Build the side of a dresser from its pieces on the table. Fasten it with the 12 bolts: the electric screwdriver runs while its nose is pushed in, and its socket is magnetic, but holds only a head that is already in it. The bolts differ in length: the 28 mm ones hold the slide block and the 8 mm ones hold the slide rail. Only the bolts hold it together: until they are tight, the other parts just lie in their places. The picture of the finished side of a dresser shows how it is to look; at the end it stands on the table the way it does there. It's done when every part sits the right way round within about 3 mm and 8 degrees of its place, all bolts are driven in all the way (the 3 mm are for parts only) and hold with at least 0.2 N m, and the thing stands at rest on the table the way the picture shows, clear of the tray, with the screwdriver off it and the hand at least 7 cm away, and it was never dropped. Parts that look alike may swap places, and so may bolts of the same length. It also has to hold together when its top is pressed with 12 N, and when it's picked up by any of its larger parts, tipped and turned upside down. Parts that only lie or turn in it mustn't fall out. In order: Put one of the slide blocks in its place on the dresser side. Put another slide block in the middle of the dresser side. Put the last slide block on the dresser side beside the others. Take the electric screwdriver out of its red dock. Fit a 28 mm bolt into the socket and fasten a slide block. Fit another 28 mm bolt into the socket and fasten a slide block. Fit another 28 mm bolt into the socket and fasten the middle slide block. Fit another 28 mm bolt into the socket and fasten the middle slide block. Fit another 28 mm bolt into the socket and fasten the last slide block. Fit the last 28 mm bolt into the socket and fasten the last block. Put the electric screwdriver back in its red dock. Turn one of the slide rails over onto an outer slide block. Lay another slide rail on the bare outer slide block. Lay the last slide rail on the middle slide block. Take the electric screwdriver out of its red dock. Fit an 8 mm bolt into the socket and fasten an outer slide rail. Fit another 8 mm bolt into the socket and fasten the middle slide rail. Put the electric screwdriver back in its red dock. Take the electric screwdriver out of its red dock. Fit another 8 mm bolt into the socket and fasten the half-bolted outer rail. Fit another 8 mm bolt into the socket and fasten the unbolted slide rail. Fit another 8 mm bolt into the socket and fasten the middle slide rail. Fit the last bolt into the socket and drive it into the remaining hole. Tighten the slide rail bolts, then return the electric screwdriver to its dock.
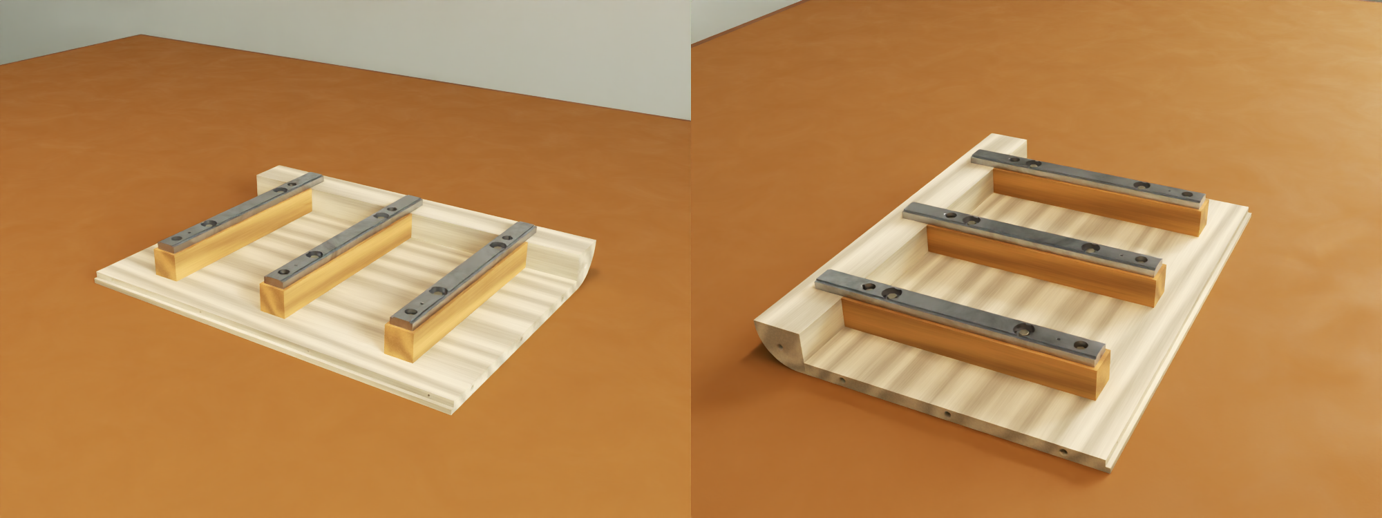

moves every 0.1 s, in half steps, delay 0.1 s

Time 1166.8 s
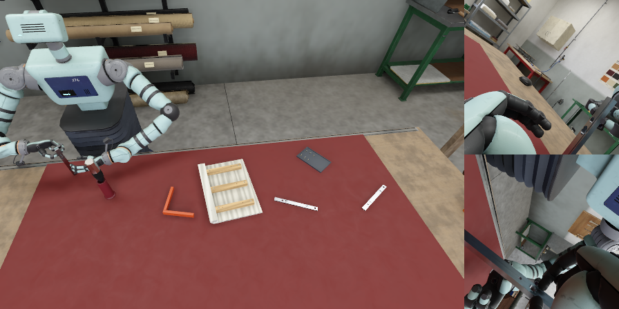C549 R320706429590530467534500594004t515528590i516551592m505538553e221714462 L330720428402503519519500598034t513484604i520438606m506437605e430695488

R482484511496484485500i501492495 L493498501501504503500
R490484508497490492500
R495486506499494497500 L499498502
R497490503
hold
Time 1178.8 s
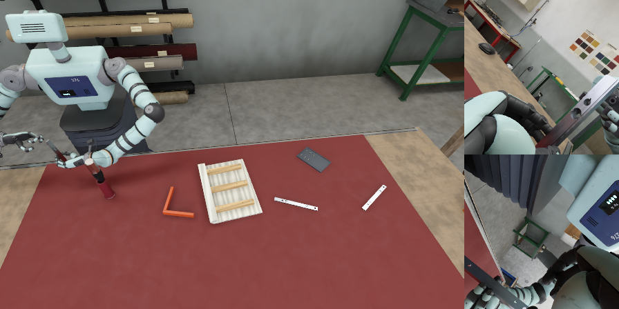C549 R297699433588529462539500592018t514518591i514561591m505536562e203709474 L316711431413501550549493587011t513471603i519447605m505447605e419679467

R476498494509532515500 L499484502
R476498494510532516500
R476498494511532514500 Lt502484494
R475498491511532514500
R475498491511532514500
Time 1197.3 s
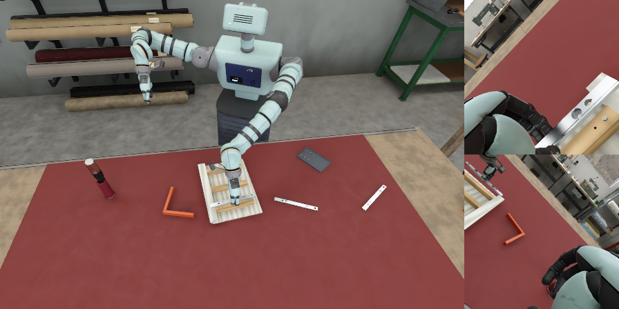C549 R413675481499600500506500400018t514518591i514561591m505536562e392644575 L506729387499600504472496596011t513471603i519447605m505447605e550657459

hold
L503498503
L503502503
L502508505497500501500
L502514505496500500500
L502518505494502499500
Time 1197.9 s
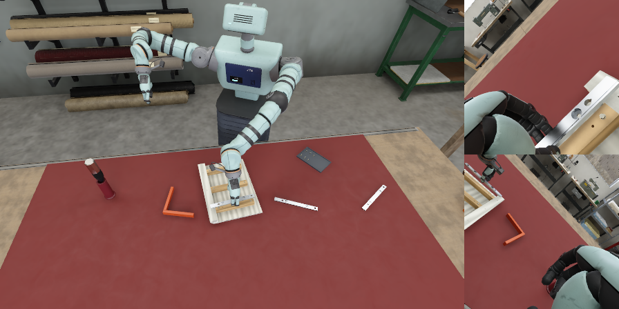C549 R413675481499600500506501400018t514518591i514561591m505536562e392644575 L506731387498600503472497596011t513471603i519447605m505447605e550657459

L504522506493502501500
L504518506493502501500
L502512505e503518499
L502504505
L503500503
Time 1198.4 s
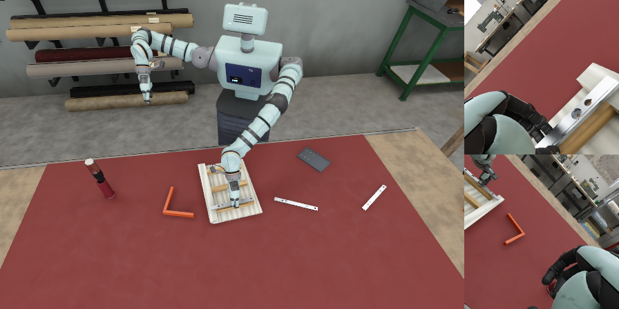C549 R413675481499600500506500400018t514518591i514561591m505536562e392644575 L506736388498600498474502596011t513471603i519447605m505447605e551660459

Li499509497
hold
hold
hold
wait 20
L504496502497500501500
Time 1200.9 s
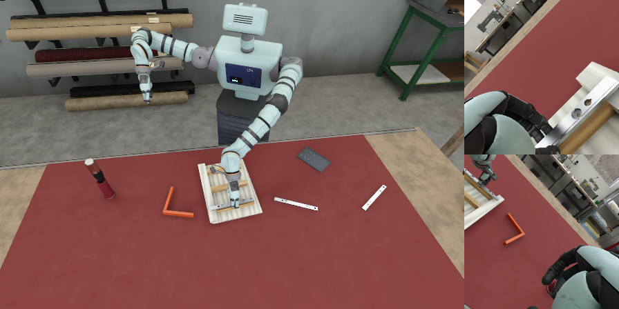C549 R413675481499600500506500400018t514518591i514561591m505536562e392644575 L506736388498600498473502596011t513471603i519447605m505447605e551660459

L504498502
L504500502499502502500
L503500503
L503498503
L501498503499500502500
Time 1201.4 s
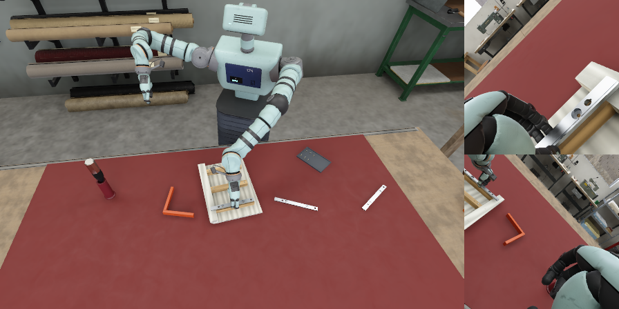C549 R413675481499600500506500400018t514518591i514561591m505536562e392644575 L506737388497600497474502597011t513471603i519447605m505447604e551660459

hold
Lt501487496i499507498m500505498
Lt500495498i500503499m500502499
Lt500501500i500499500m500499500
Lt500501500
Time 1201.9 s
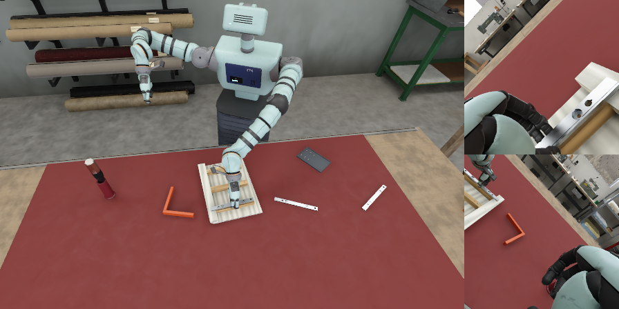C549 R413675481499600500506500400018t514518591i514561591m505536562e392644575 L506737388497600497474503597012t513472603i519447605m505447604e551660459

Lt500501500i500498500m500498500
Lt500501500i500498500m500497501
Li500498500
hold
L503496503
hold
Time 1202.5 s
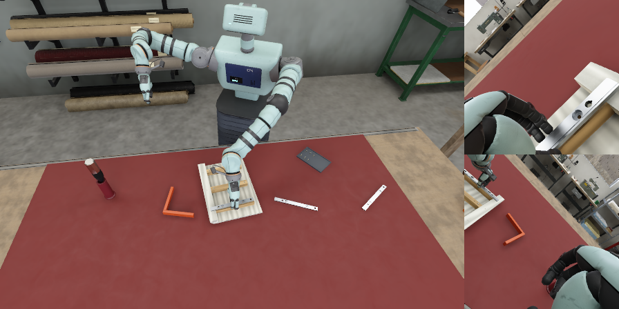C549 R413675481499600500506500400018t514518591i514561591m505536562e392644575 L506737388497600497474502597018t513474604i519444605m505444605e551661459

Lt500502500
Lt500503500i500499500m500499500
Lt500504500
Lt500503501i501499500
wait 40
L503496503501500498500
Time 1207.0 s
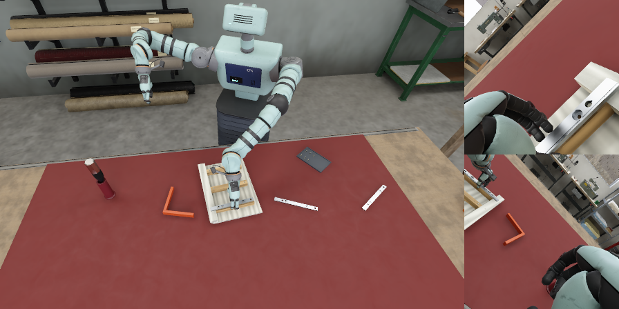C549 R413675481499600500506500400018t514518591i514561591m505536562e392644575 L506737388497600497474502597023t513479605i520443605m505443605e551660459

L500496504502500496500
L500496504502500495500
L500496504504500495500
L500496504503500497500
hold
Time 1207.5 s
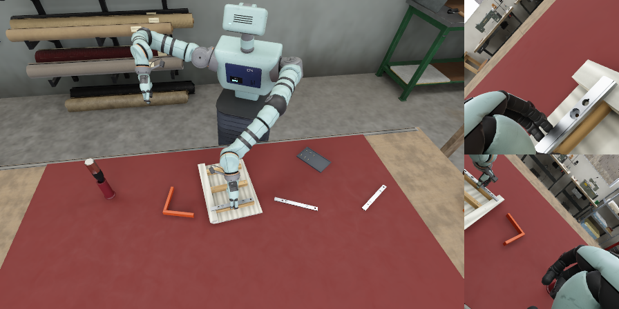C549 R413675481499600500506500400018t514518591i514561591m505536562e392644575 L505737388501600499474501597023t513479605i520443605m505443605e549662459

L504498500
L503498497
L504496495
L506496496
L506496496
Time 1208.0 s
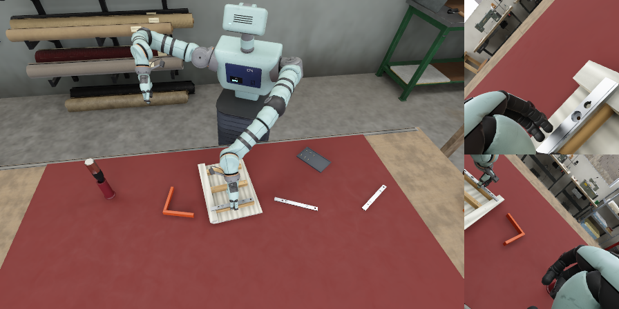C549 R413675481499600500506500400018t514518591i514561591m505536562e392644575 L505737387501600500474501597023t513479605i520443605m505443605e549663460

L504494495
hold
hold
L502496505
L501496507
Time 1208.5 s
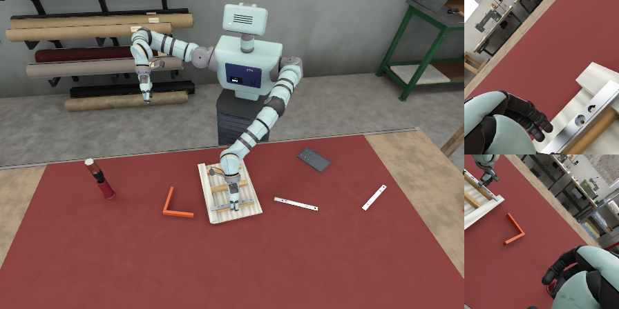C549 R413675481499600500506500400018t514518591i514561591m505536562e392644575 L506737386501600500474501597024t513479605i520443605m505443605e549664460

L503496508
L503498508
hold
hold
hold
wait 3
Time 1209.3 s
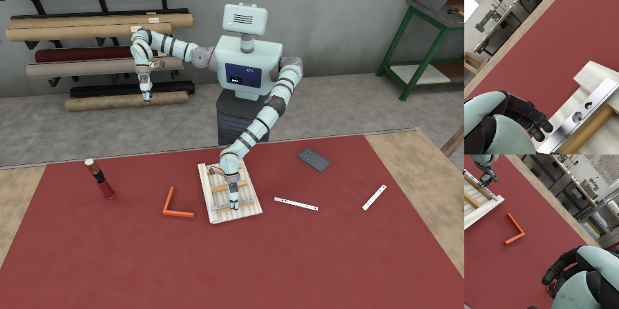C549 R413675481499600500506500400018t514518591i514561591m505536562e392644575 L505737387501600499474501597024t513479605i520443605m505443605e549664460

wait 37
L503492503t500503500i500497500m500497500
L503476503t500505500i500495500m500495500
L504462502
L505458502
L503460503
L503476503
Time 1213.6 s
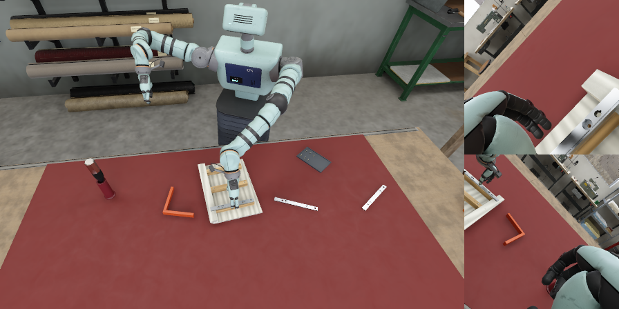C549 R413675481499600500506500400018t514518591i514561591m505536562e392644575 L505731387501600499474501597033t513483605i520438605m505438605e551659459

L503490503
hold
hold
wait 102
B500500505
B500500518
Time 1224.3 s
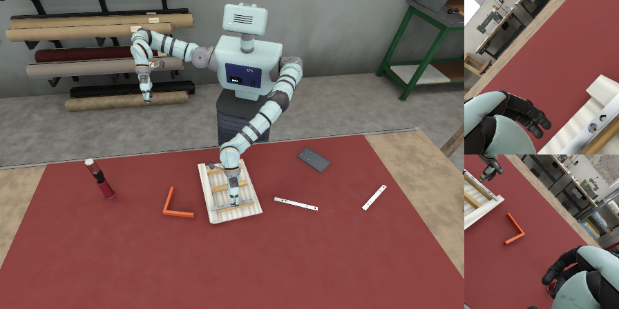C549 R413675481499600500506500400018t514518591i514561591m505536562e392644575 L505728387501600499474501597033t513484605i520438605m505438605e551657459

B500500533
B500500547
B500500558
B500500565
B500500569
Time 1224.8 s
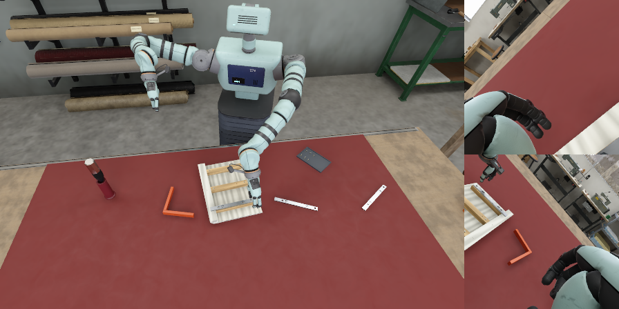C549 R426675466499600500520501402018t514518591i514561591m505536562e393644555 L531728386501600500461501592033t513484605i520438605m505438605e567657463

B500500569
B500500563
B500500554
B500500543
B500500529
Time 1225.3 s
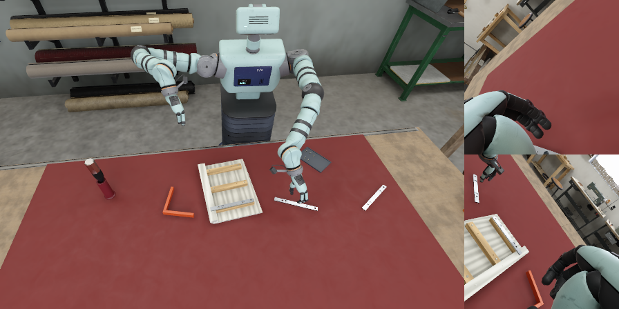C549 R454675444499600500543501410018t514518591i514561591m505536562e400644524 L576728392501600500440501580033t513484605i520438605m505438605e591657476

B500501513
B503507503
B507518500
L508500501 B512531499
B517542499
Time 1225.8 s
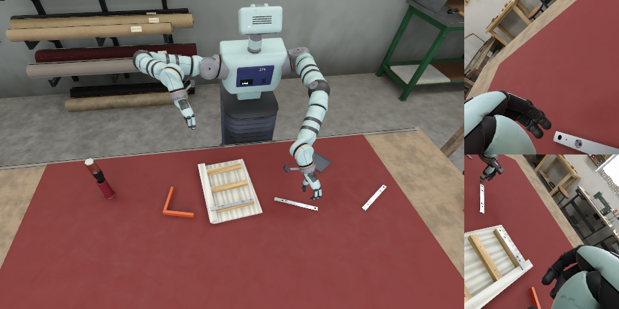C549 R463675440500600500547500412018t514518591i514561591m505536562e407644516 L587727394502600500436501577033t513484605i520438605m505438605e600657479

B520550500
B521554500
B521552500
B519547500
B515538500
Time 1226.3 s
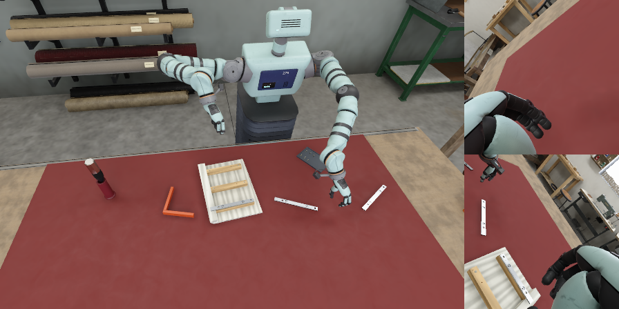C549 R493674433499600500548501412018t514518591i514561591m505536562e434644509 L617728387500600500436500577033t513484605i520438605m505438605e627657472

B510526500
B505513501
hold
hold
hold
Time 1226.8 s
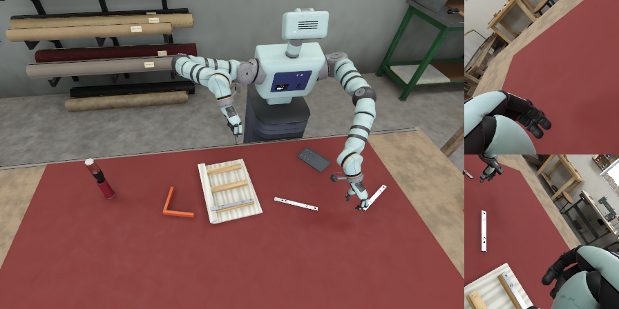C549 R506674430499600500548501412018t514518591i514561591m505536562e447644507 L630728385501600500436501576033t513484605i520438605m505438605e640656469

hold
hold
hold
hold
hold
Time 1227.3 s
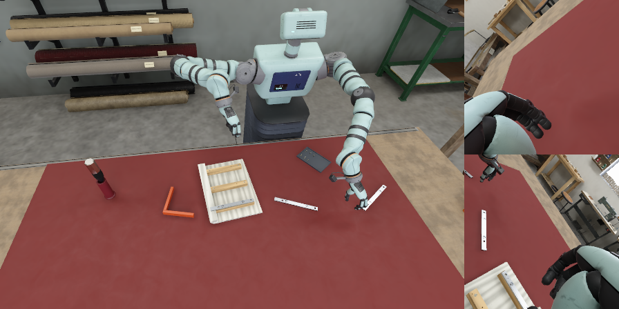C549 R506675430499600500548501412018t514518591i514561591m505536562e447644506 L630728385501600500436501576033t513484605i520438605m505438605e640657469

hold
hold
hold
hold
hold
hold
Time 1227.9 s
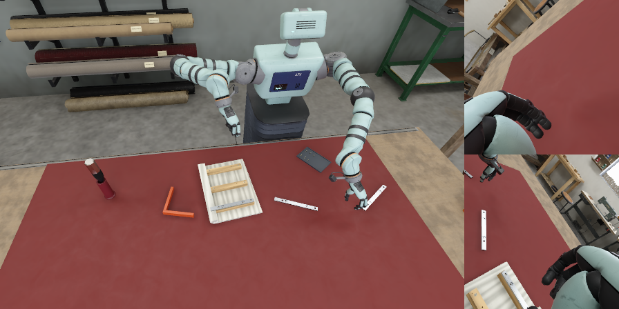C549 R505675430499600500548500412018t514518591i514561591m505536562e447644506 L629728385501600500436501576033t513484605i520438605m505438605e640657469

R498498504
R498506495501504498500
R497518483502512495500
R497534468504520491500e501562459
R504550453505526489500e508586442
R516568441505532489500e520598430 Le498506499
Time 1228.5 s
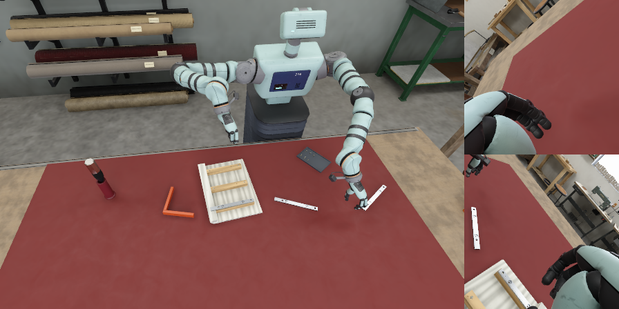C549 R504680424505600503538501407018t514518591i514561591m505536562e447651502 L629728385501600500436501576033t513484605i520438605m505438605e640657469

R535582432508538488500e538608421
R556582433507540490500e558606416
R581590438506540492500e579610413
R605584442502538495500e597602416
R623574452497536497500e611588425
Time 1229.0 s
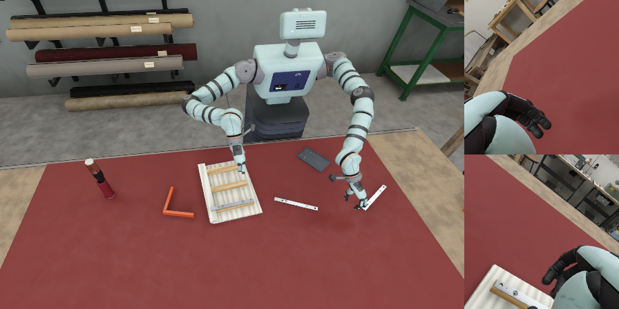C549 R519704406517598507504506400018t514518591i514561591m505536562e459678481 L629728385501600500436501576033t513484605i520438605m505438605e640657469

R632558465493532497500e618574439
R630540480490528498500e616558452
R620524493487522499500
R598512501487516501500e588530476
R571502503489512500500
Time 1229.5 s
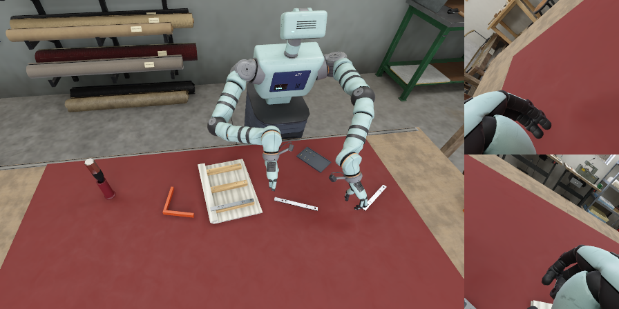C549 R552717398519598497478501402018t514518591i514561591m505536562e488696465 L629728385501600500436501576033t513484605i520438605m505438605e640657469

R540500503
R516498503496502498500
hold
hold
hold
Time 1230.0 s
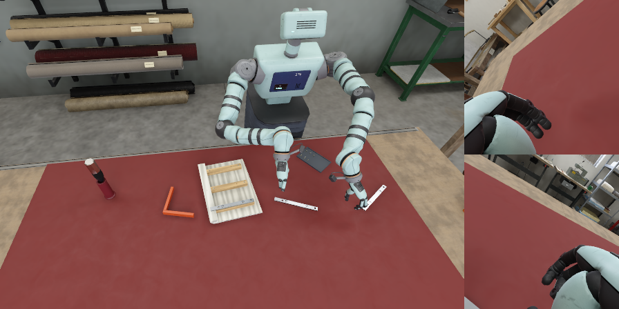C549 R559718398519598492474497403018t514518591i514561591m505536562e496698464 L629728385501600500436501576033t513484605i520438605m505438605e640657469

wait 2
R499498502t500501500
R501506503t500503499i500497499m500500499
R500518504t501506498i501495498m500500498
R500534504t501508498i501493498m500500497
R500544504499500502500t500499500i500501501m500500501
R500538504
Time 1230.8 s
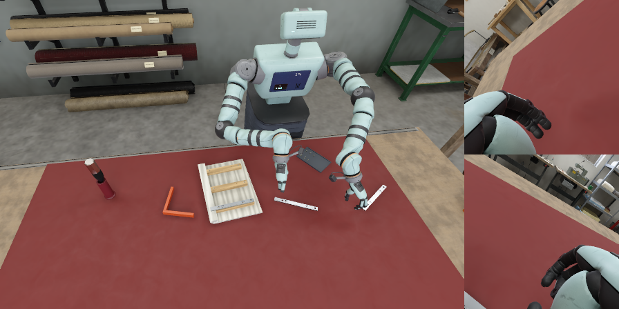C549 R559722398520598492474497403010t514523589i515556590m505536560e496700465 L629728385501600500436501576033t513484605i520438605m505438605e640657469

R500524504
R501510503t500497501
hold
hold
hold
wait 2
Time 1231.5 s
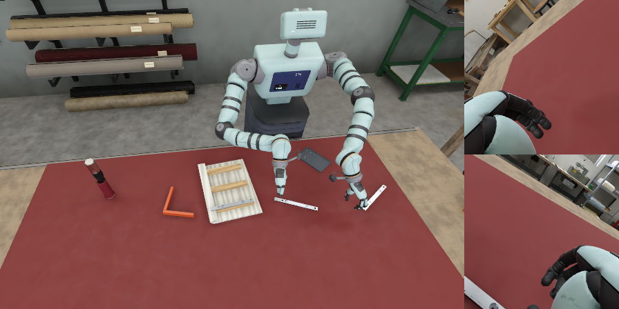C549 R559729398519598492474497403016t514519590i514559591m505536562e496703466 L629728385501600500436501576033t513484605i520438605m505438605e640657469

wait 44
R501500503
R501508503
R500520504
R498534505
R498544504
R501546503
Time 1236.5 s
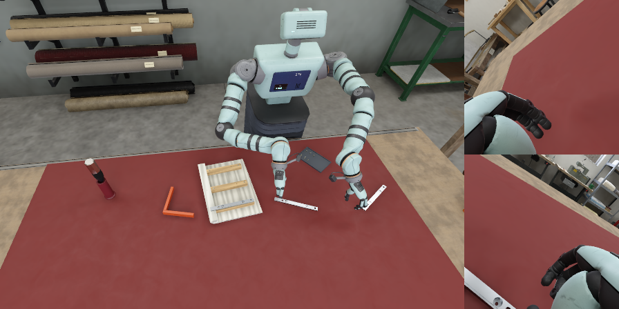C549 R559734398519598492474497403016t514519590i514559591m505536562e496705468 L629728385501600500436501576033t513484605i520438605m505438605e640657469

R503544503
R503534503
R501526503
R499520502
R500516500501500498500
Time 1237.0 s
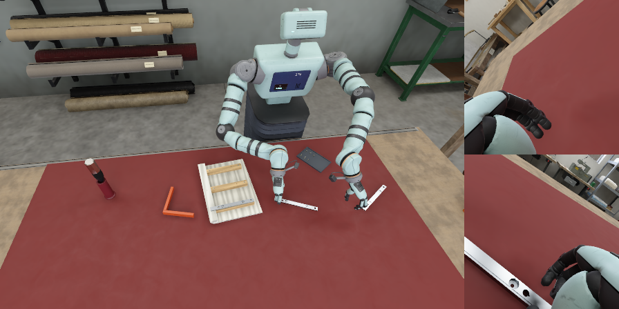C549 R559745399519598492474497403016t514519590i514559591m505536562e497709470 L629728385501600500436501576033t513484605i520438605m505438605e640657469

R500512500
R501506503
hold
hold
R500502500
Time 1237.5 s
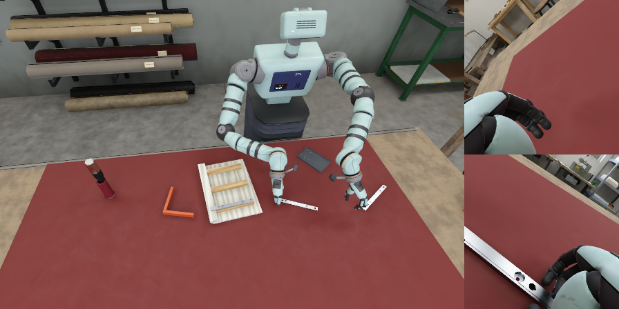C549 R559748399520598492474497403015t514520590i514559591m505536562e497710471 L629728385501600500436501576033t513484605i520438605m505438605e640657469

hold
hold
Rt500499502
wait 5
Rt500499502
hold
Rt500503501i500497500
Rt500502500i500498500
Rt500505499i500496499m500500498
Rt501508498i501494498m500500497
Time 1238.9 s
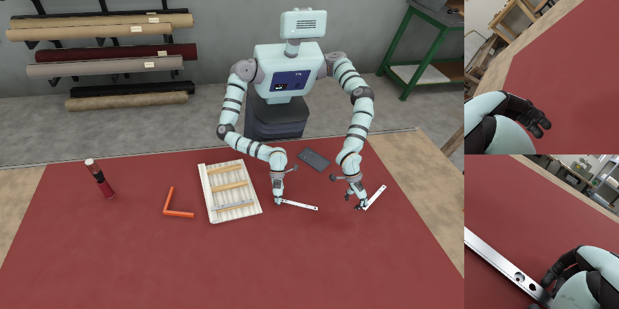C549 R559748398520598492474498403014t514520590i514557591m505536562e497710471 L629728385501600500436501576033t513484605i520438605m505438605e640657469

Rt501508498i501494498
Rt501507499i501495498m500500497
Ri500496499m500500497
Rt500504500
Rt500505499i501495499m500500497
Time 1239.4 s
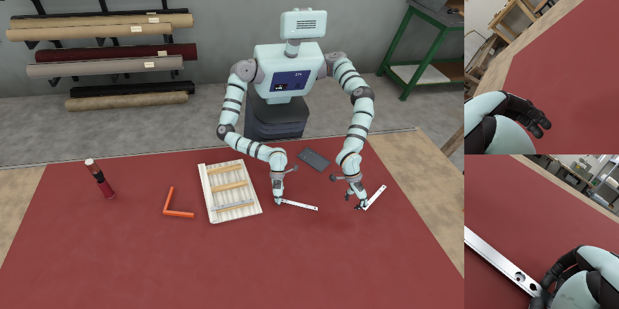C549 R559749398520598492474497403005t515527589i515553590m505536557e497710471 L629728385501600500436501576033t513484605i520438605m505438605e640657469

Ri501494498
Rt500506498m500500498
Rm500501498
Ri501494498
hold
Rm500501499
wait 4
R499498502501500503500
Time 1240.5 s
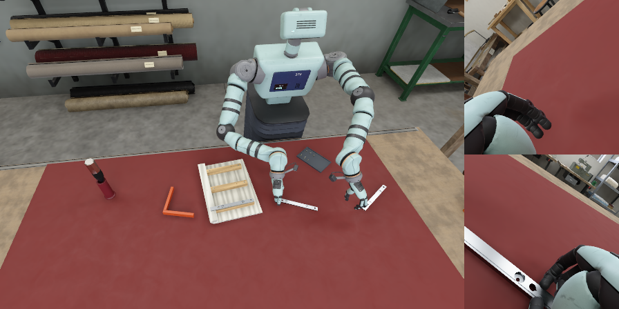C549 R559749398520598492474497403006t515527589i515552590m505538553e497710471 L629728385501600500436501576033t513484605i520438605m505438605e640657469

R499494502
R500488504502500505500
R499482513501500507500t500507497i501493497e501492492
R496482529499500506500
R493488545500500504500
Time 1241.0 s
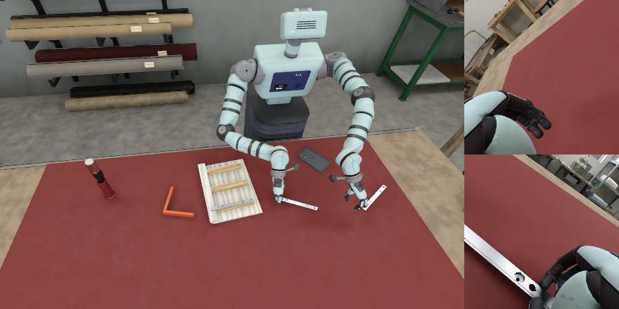C549 R559746401515599493474497403006t515527590i515552591m505538553e496709470 L629728385501600500436501576033t513484605i520438605m505438605e640657469

R491494555
R491496559
R490498561
R491500564e478516525
R492500567
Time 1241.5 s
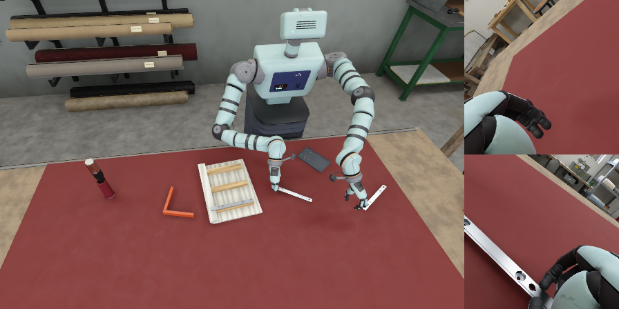C549 R556746415514599493474497403006t515527590i515552591m505538553e491714476 L629728385501600500436501576033t513484605i520438605m505438605e640657469

R491500568
R489500568
R489498568e481514529
R491496568
R491494568502498501500
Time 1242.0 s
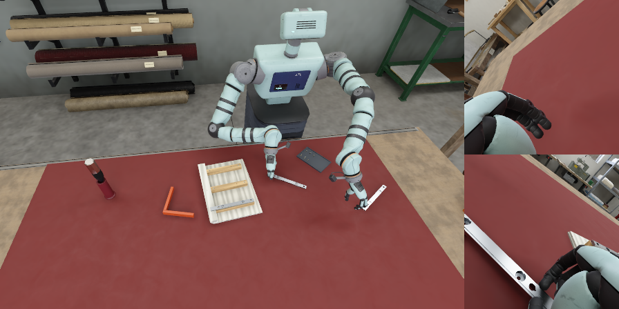C549 R554746433514599493474497403006t515527590i515552591m505538553e485719485 L629728385501600500436501576033t513484605i520438605m505438605e640657469

R493494569
R492494567e490516533
R492494551501494503500
R494492528502488505500
R494488499502482505500
